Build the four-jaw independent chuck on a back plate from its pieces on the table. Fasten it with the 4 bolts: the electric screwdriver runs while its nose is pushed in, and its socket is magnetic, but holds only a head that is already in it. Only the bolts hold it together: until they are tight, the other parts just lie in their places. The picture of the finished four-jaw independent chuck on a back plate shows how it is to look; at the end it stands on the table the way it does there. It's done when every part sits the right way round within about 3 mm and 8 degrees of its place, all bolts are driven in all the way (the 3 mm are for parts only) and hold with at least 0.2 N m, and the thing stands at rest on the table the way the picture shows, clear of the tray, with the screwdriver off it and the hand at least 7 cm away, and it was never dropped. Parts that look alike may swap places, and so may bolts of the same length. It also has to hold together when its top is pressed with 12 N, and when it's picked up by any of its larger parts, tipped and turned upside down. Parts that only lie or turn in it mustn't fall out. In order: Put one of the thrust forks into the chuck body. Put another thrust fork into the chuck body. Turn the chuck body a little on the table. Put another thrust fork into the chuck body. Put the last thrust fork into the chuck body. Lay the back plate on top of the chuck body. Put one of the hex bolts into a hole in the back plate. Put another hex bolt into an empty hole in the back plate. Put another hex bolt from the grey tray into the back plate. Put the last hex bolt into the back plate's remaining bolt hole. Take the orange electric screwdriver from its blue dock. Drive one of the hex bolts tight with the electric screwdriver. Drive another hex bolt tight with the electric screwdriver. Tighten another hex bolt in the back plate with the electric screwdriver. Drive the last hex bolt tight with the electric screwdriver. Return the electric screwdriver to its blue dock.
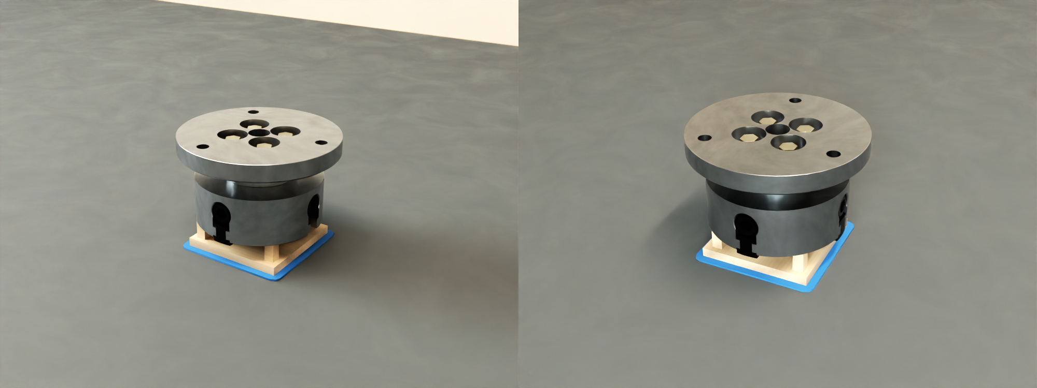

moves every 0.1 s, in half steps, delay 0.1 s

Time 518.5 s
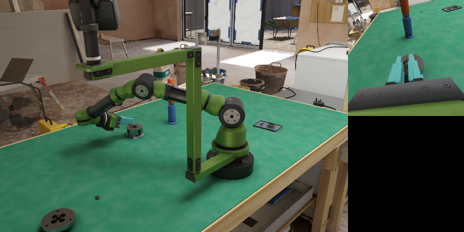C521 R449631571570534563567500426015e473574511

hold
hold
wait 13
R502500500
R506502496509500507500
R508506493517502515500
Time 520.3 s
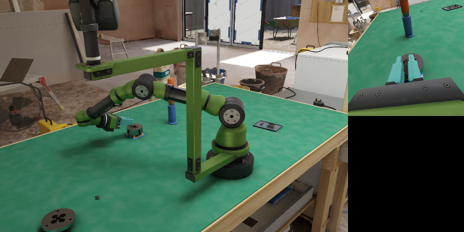C521 R450631571570534563567501426015e473574511

R508506493517502517500
R506504496515500515500
R504504498509500509500
hold
R502502502
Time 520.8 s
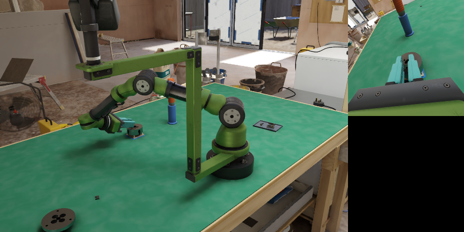C521 R451632569566534567565519427015e475570510

R502504502
hold
hold
hold
R500502498500500500500
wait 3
R502502500
R504500502500500500500
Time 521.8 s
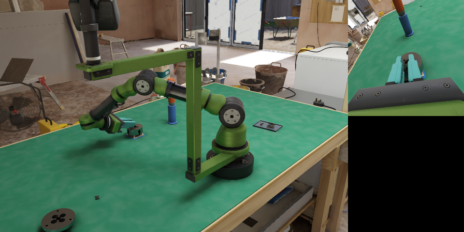C521 R451633570566533567565519427015e475570510

R504500502502500498500
R500500502506502496500
R500500500507502491500
R502500498509502487500
R504500498509502487500
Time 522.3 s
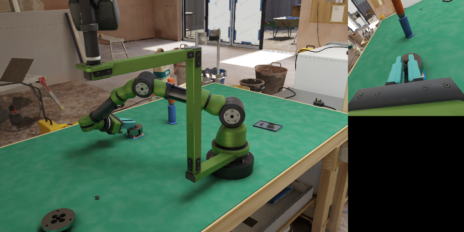C521 R452633570568529568565519427015e474572509

R504502498503502486500
R502502500495502482500
R502502502486502481500
R502504502488502479500
R500504500496502476500
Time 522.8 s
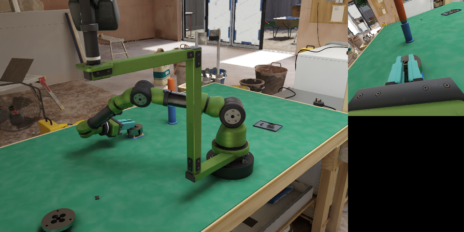C521 R451633569572520567567509426015e471580507

R500504500504502478500
R500504500509502483500
R500504498507500489500
R500504498506500494500
R500502498
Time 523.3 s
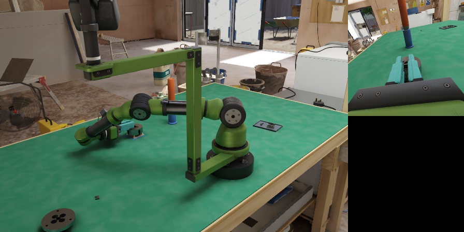C521 R451633569574505567567500426015e470591505

R498502498
hold
hold
R500500500
hold
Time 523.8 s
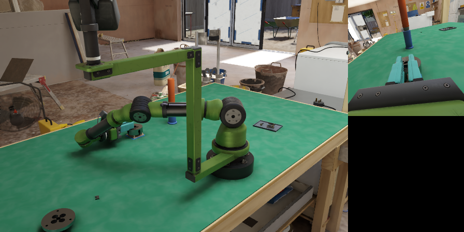C521 R450633569575503566566500425015e470593505

hold
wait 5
R498498500500500500521
hold
hold
R500498498
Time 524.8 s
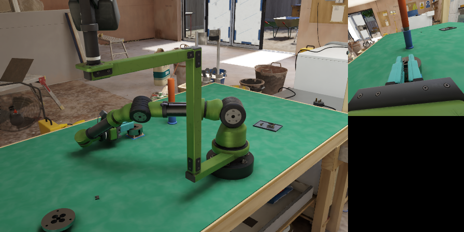C521 R450633569575503566566500425020e470593505

hold
R500500500
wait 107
R500494500
R500482500498502502500
R502476502491508511513
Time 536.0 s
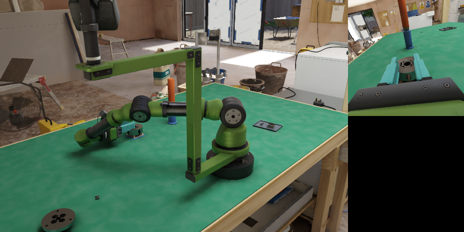C521 R450633569575503566566500425036e470592505

R510478503478518526500e511440533
R512486503471524538521
R510496501469526545500
R508504501472528548513
R508508503474528550500
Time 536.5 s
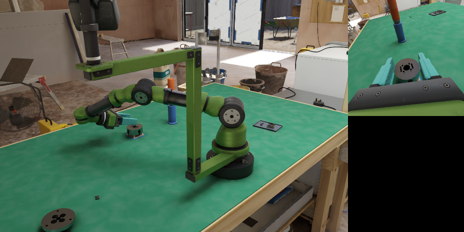C521 R452628570579536549553500415057e473577513

R506508504476528550510
R504508502480528550500
R502508500482528552511
R500506500484528553500
R498504502488528555506
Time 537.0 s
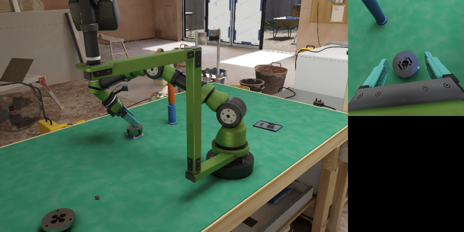C521 R454631570559579517528500404088e486559528

R498504504490528555500
R498502504494526553500
R498498504496526550500
R496498504497522542500
R496500504500514530500
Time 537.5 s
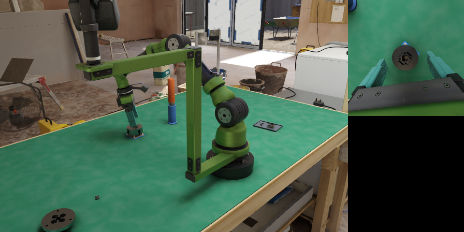C521 R454631571515599500502500400094e506541535

R498500502501506518500
hold
hold
hold
hold
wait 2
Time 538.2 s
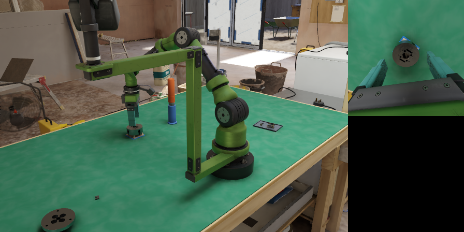C521 R453631571500600500495500400094e512537535

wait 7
R500502500
R500512502
R500522502
R498530500
R498536498
R500536500
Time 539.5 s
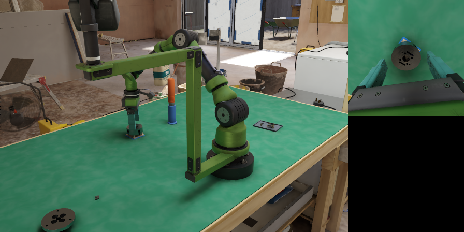C521 R453637571500600500495500400094e511539537

R500532500500502500500
R500526500
R500518500
R500510500
hold
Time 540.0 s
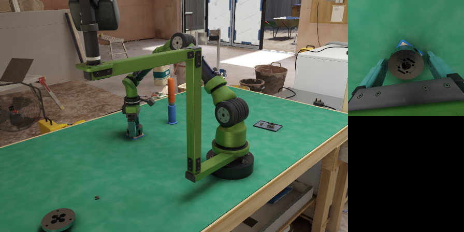C521 R453644571500600500494500400094e508542539

hold
R500500500500500500460
R500500500500500500460
R500500500500500500460
R500498500500500500460
R500498500500500500460
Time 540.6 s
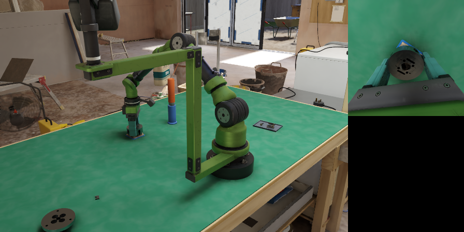C521 R453644572500600500494500400071e508542539

R500498500500500500490
R500498500500500500490
R500498500500500500490
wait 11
R500494500500502500500
R500488498500506500500
R498486498500522500500
R498488498500538500500
R498486500500540500500
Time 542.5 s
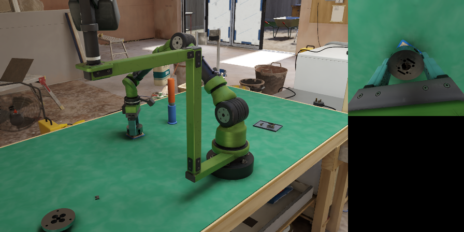C521 R453643571500600500487500401072e508542538

R500488500500540500500
R500492502500540500500
R500496502500536500500
R498500500500526500500
R500502502502514500500
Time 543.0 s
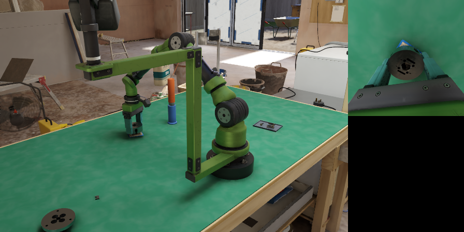C521 R453642571500600499451500413072e507541536

R500504502500506500500
R502504500500502500500
R502502500
R500500500
hold
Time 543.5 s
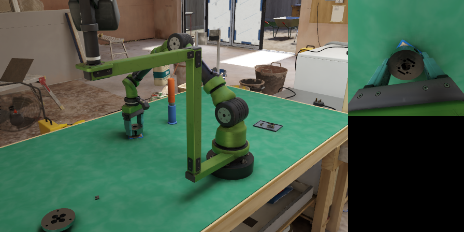C521 R453644572500600500445500416072e506542536

hold
hold
hold
hold
hold
R500504500500500500522
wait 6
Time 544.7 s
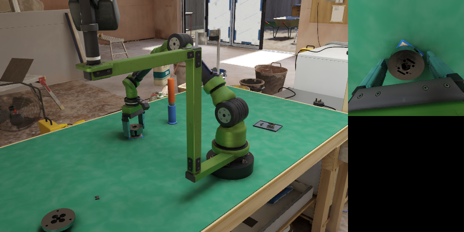C521 R453644572500600500445500416094e506542536

R500500500
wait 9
R500498500
R500488500
R500476498
R503458492500498500500
R504446478500496500497
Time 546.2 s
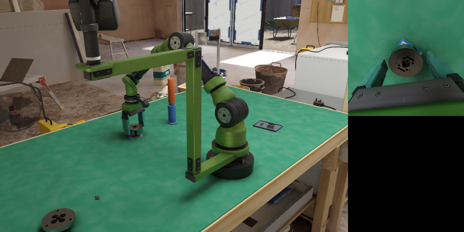C521 R453641571500600500445500416094e506541535

R508460447500492500507
R512480417500488500490
R513492405500486500500
R511496405498486500500
R515498405498486498500
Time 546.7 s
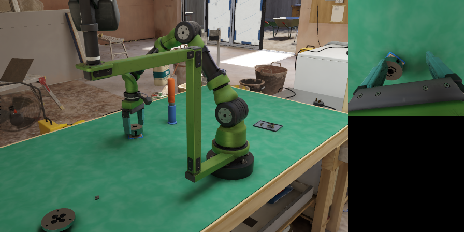C521 R456633552500600500454500411091e512531525

R520496402500484498489
R522492402500482500500
R521490404500482500495
R517492404500480500500
R512494401498478500495
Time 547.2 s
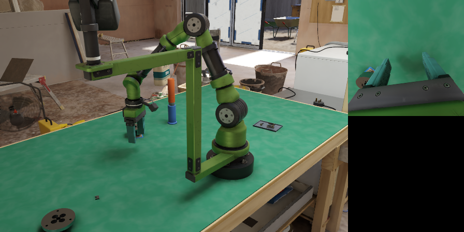C521 R461631525500600501469501405075e519524513

R502494402498476498500
R493494404500476498495
R481498407500476500500
R471498412498478500495
R461494413498480500500
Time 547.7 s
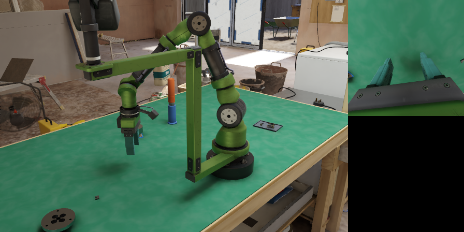C521 R459630499500600501492501400060e519522505

R453488415500480500500
R453490415500482500500
R453496417498482500500
R455500415498484500500
R459502415500484500500
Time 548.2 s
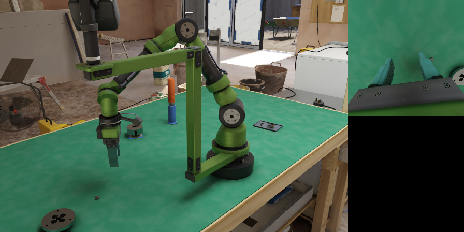C521 R447628475500600500510500400060e508527500

R466508418500486502500e454530476
R472516428500490502500
R480530451500492500500
R488540475
R493534492
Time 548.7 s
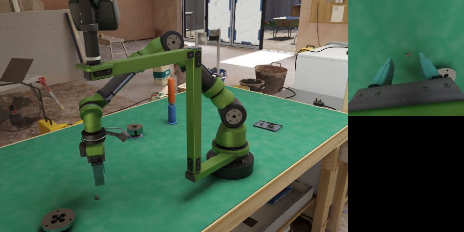C521 R439633457501600501520501402060e496536493

R496522498
hold
R500502500
hold
hold
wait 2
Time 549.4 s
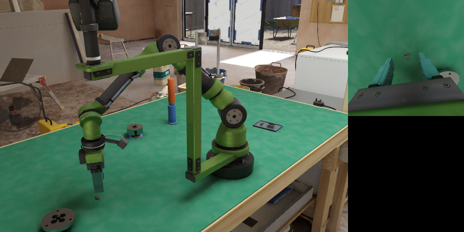C521 R438637456500600500520500402060e493539492

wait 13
R500500500500500500485
R500508500500496500500
R502518502500494500467
R502528500500492500500
R500536498500490500500
R500534498500490500500
R500526500
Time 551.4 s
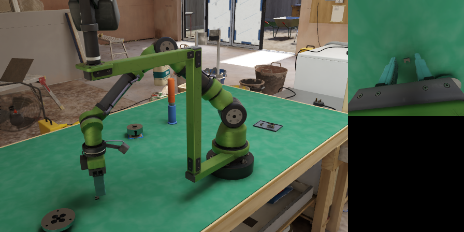C521 R439643456501600500526500404034e491541492

R502520500
R502516500
R500512500
hold
hold
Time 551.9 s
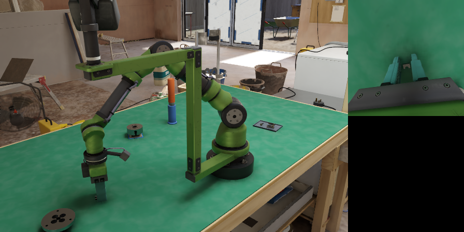C521 R439648456500600500529500404027e489543492

R500500500500498500473
hold
hold
hold
hold
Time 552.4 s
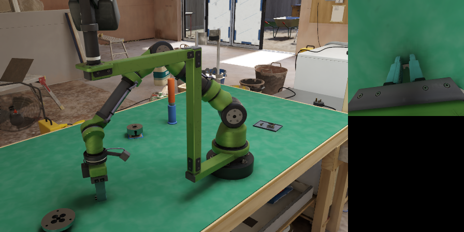C521 R439648456500600500529500404015e489543492

hold
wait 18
R500490500
R502478502
R504466526500494500500
R507460558500484500500
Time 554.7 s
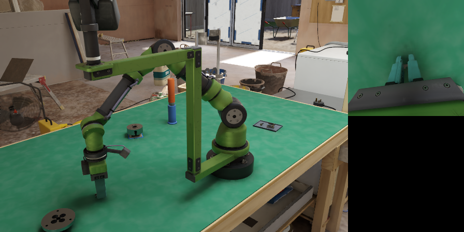C521 R439645457500600500530500405015e490542492

R508468582500474498500
R511484593500468498500
R514494597502466496500
R514494599504464496500
R516492603506462494500
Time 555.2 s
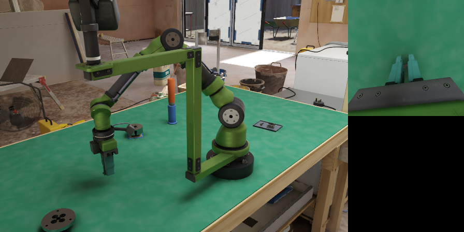C521 R442639481502600501555500416015e497535505

R516490607509462491500
R518488607513460487500
R516484605517458487500
R512480607523456484500
R509480612529456482500
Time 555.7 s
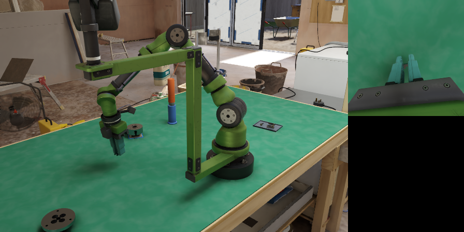C521 R447636510509599514583500444015e503533514

R507482610535456483500
R506484604541456485500
R506484600547456486500
R504482598549460490500
R503484594552462494500
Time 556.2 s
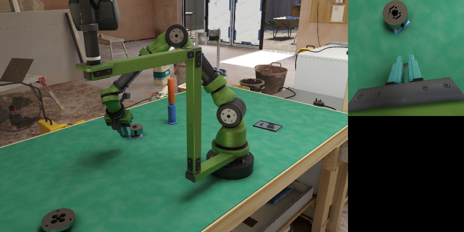C521 R449631540510584553598500482015e503533513

R503486588556464498500
R506484582556468502500e487506487
R510484575556468504500
R513498559546474504500
R511516541535482505500
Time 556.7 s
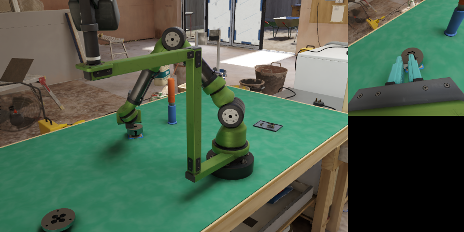C521 R451627563488546588599500514015e500534509

R508524523520488504500
R505524508
R502516502
hold
R500502498500500500500
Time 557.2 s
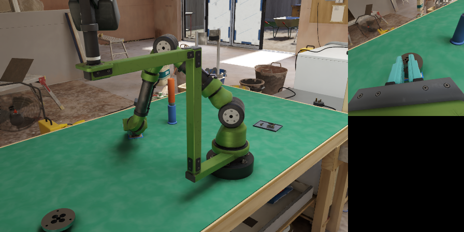C521 R452631568481535592598500521015e493540509

hold
hold
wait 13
R502500502500500506500
R506504506497502516500
R511506507496502522500
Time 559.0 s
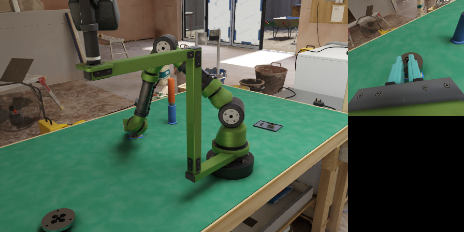C521 R453632568479534592598504521015e493540509

R509504507496500522500
R504504506495500518500
R502504504
R500504500
R500504500
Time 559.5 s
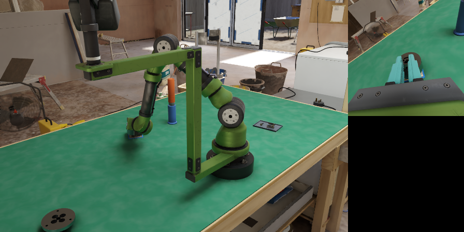C521 R454633569475534591596519519015e494540511

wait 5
R500504498
hold
hold
R500502500
R500502502500500500500
R500502504504500502500
R500502502508500501500
R500502502512502501500
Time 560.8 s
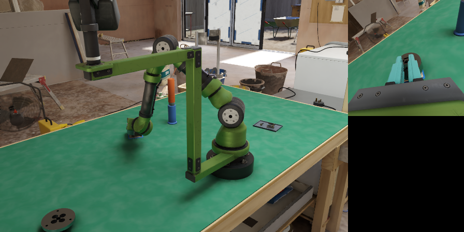C521 R454633570475532591596519520015e493541511

R502502502514504501500
R504500502514504499500
R504500502513502493500
R502502502511502483500
R500502502510502477500
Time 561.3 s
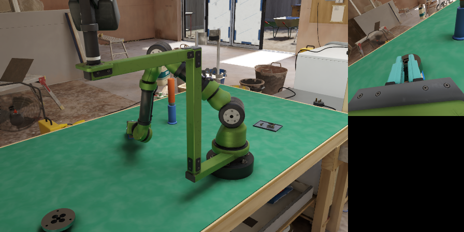C521 R454633569476521595597516521015e487546508

R500502502515502481500
R500502500519502488500
R500504502520502496500
R502504500516502501500
R502504500510502501500
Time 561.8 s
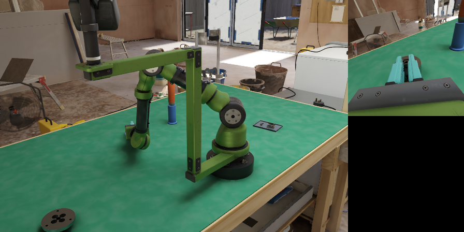C521 R454633569479509597598500521015e482553502

R502504498506500500500
hold
R500504498
R500502500
hold
